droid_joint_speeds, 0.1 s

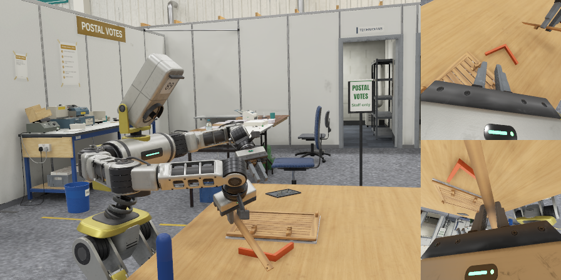R joints 89 30 -86 58 -52 94 -118, 513 -122 156, -33 55 -76, -58 -76 -30, 20. L joints 102 70 -93 130 -107 50 26, 459 167 211, 62 -43 -66, -64 -77 -10, 19. Torso joints 311. Base. Camera 1131 -1208 529, -53 84 -12, 85 53 -4

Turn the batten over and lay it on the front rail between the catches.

[-0.20, -0.07, 0.28, -0.18, 0.48, 0.09, 0.00, 1.00, 0.02, -0.08, 0.13, -0.24, 0.83, -0.09, -1.19, 0.83, 0.000, 0.000, 0.000, 0.00]
